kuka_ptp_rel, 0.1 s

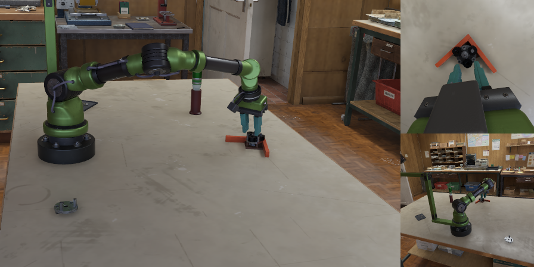R joints 41 67 66 68 -71 74 -49, 577 -50 69, 21 22 -95, 70 -71 -1, 33. Camera -49 -1558 633, 27 90 -34, 96 -27 5

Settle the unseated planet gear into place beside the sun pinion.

PTP_REL {A1 -4.55, A2 0.07, A3 -2.44, A4 -5.69, A5 -0.85, A6 5.17, A7 -2.69}
